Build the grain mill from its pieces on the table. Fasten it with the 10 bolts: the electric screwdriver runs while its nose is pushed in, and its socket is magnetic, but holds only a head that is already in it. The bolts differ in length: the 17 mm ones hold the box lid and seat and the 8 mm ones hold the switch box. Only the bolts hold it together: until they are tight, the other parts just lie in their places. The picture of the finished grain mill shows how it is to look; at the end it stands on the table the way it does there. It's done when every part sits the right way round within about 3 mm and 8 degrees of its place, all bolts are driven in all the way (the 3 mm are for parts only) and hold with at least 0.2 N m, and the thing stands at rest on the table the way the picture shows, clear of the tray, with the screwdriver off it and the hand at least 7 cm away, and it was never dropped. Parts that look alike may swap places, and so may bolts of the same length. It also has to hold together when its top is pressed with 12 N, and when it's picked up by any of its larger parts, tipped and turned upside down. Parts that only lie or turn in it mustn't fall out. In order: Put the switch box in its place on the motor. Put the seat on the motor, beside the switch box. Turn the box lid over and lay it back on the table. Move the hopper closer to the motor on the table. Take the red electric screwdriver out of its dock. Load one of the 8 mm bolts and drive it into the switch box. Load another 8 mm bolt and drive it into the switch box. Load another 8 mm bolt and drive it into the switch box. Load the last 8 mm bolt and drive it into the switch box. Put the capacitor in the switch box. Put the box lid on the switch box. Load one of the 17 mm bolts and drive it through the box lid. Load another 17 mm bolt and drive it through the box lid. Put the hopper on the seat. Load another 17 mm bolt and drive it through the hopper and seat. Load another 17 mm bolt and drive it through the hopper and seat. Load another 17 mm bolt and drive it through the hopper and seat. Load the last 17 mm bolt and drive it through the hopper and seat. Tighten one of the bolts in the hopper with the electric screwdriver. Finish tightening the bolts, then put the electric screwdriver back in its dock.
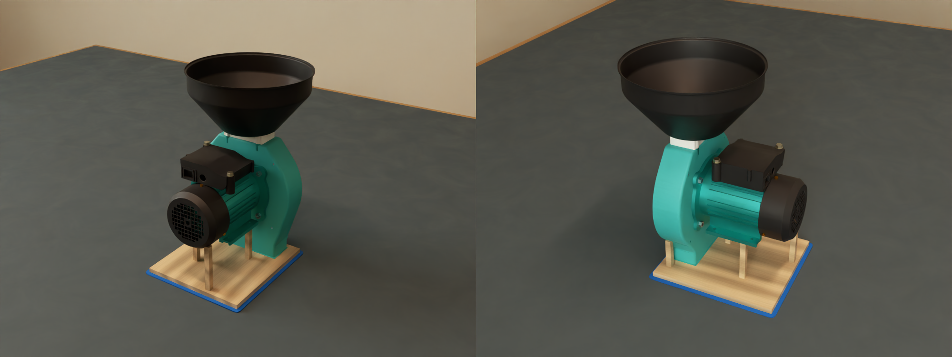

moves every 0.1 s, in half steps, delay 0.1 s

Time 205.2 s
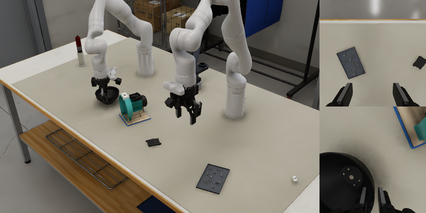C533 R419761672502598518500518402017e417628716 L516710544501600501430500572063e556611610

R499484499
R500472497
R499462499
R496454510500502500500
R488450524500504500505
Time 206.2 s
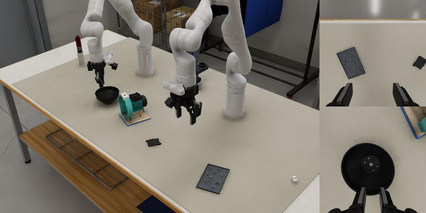C533 R414743684501599517493517402021e423616733 L516710544501600501430500572063e556611610

R464458588496514501505
R462462588499514501500
R462468588499516501505
R462470591499516501500
R462472591497514500503
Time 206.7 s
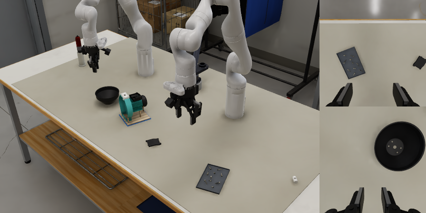C533 R403732709502599513478513403028e435605757 L516710544501600501430500572063e556611610

R463474590497514500500
R463476590499514501500
R465474591499516501500
R463474592499516501505
R465478591496514501500
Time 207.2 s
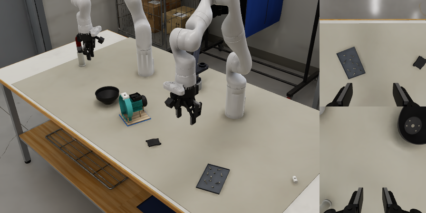C533 R395726731502599510467510406031e444602766 L516710544501600501430500572063e556611610

R465480591496514501500
R465482591497514500500
R463482590499516501504
R463486590499516501500
R464488588499514501500
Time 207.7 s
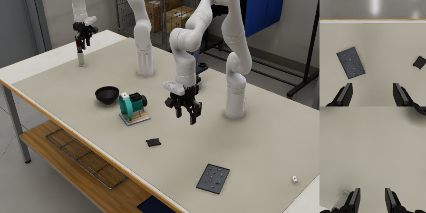C533 R385721754502600507455507411040e450601771 L516710544501600501430500572063e556611610

R464492588497514500503
R464492588497514500505
R466496590497516500500
R466498590497516500500
R465498591497514500500
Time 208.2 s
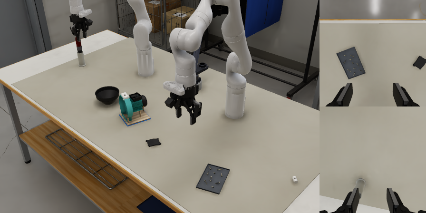C533 R376718777502600503443504418045e446602776 L516710544501600501430500572063e556611610

R464498588499514501504
R467500577499512501500
R473504563499510501500
R479504550499508501500
R486502534500506500500
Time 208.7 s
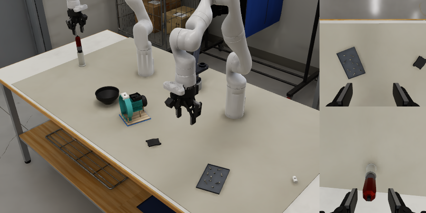C533 R368718798502600501434502425049e438605783 L516710544501600501430500572063e556611610

R495500517500504500500
R499502504500502500504
hold
hold
R501500499500498500497
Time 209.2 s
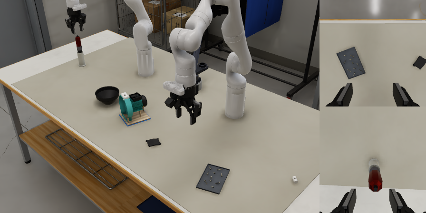C533 R366718803502600500432501427053e436606786 L516710544501600501430500572063e556611610

hold
R500500500500500500500
hold
hold
hold
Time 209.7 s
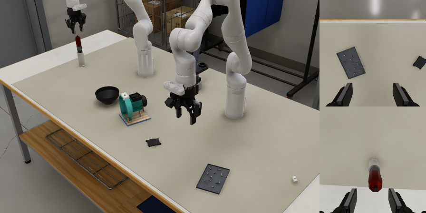C533 R366718803502600500432501427050e436606786 L516710544501600501430500572063e556611610

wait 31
R500502500
R500508500
R499518499
R497530500
R494540500
R494546500
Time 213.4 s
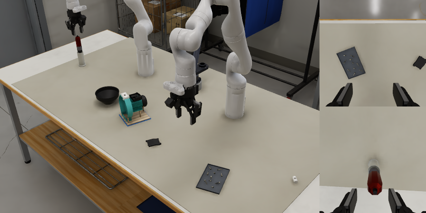C533 R365722803502600500432501427050e435607786 L516710544501600501430500572063e556611610

R496548499
R497546500
R496540501
R497532500
R497522500
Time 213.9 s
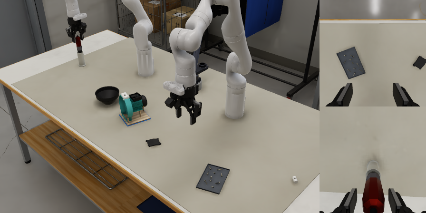C533 R364735803502600500432502427050e428610789 L516710544501600501430500572063e556611610

R500514497500500500469
R500508500
R500502500
hold
hold
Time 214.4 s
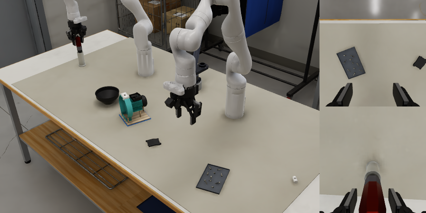C533 R364737803502600500432502427050e427611790 L516710544501600501430500572063e556611610

hold
hold
hold
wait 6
Re503502511
hold
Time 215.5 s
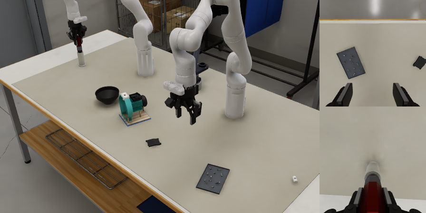C533 R364737803502600500432502427030e427611789 L516710544501600501430500572063e556611610

hold
hold
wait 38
L500502500500498500503
R500494500 L503508497500494500503
R499484501 L507516496500488500493
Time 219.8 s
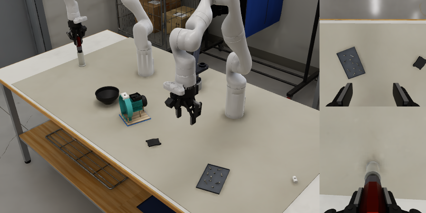C533 R364737803502600500432502427030e427611791 L516710544501600501430500571063e556611610

R499466501 L514528488500478500500
R496450501 L520538483500466500483
R499436501 L527552476500454500500
R499426501 L528560474500446500491
R499420501 L532570470500440500500
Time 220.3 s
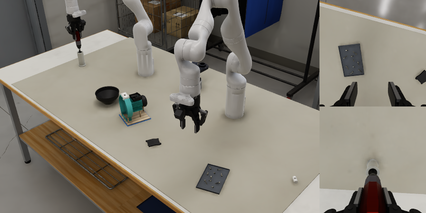C533 R364724803502600500432502427030e433608788 L522721539501600501410500543039e553613606

R500420497 L529572470499438501493
R507428487 L532574470500436500500
R515438473500498500500 L532574473500436500493
R525454454500496500500 L531574468500436500500
R535464442500496500500 L529572467499438501492
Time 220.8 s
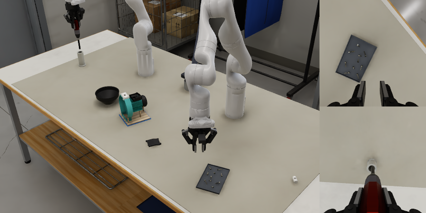C533 R366708799502600500433501426030e439605785 L530739532500600502400500492024e549618599

R546478427500494500500 L531572466497438500500
R550484417500494500500 L531568468499440499496
R551490413500492500500 L528562474500446500500
R550490412500492497500 L524554476500454500500
R551492410499494499500 L520542483500464500500
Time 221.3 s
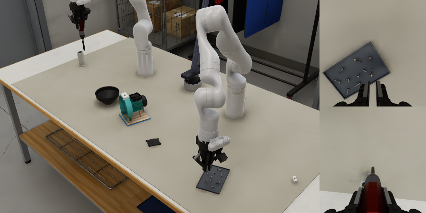C533 R378704779502600501437502422030e453601775 L537756525499600501418500443010e543628588

R551490407499494499500 L511530489500474500500
R552488409500494500500 L507512493497486500500
R551486410500492500500 L503506497497496500503
R550486412499492499500 L500500500500500500503
R550488412499494499500 L499498501500500500503
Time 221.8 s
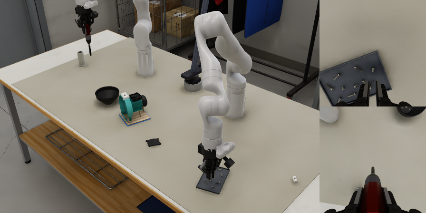C533 R391701756502600501442502419030e465600769 L540762523499600500428499430013e541632584

R551486410499494499500 L500500500500500500495
R554488410499492499500
R552490412500492500500
R551494410500494500500
R552492409499494499500
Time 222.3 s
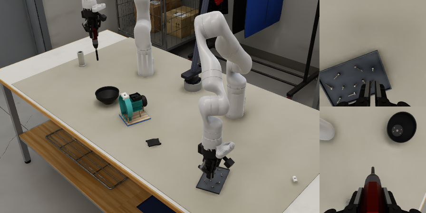C533 R405699732502600501447502415030e472600768 L540762523499600501428500430006e541632584

R552488409499492499500
R554488410499492499500
R551490410499494501500
R551490410499494501500
R550488409499492499500
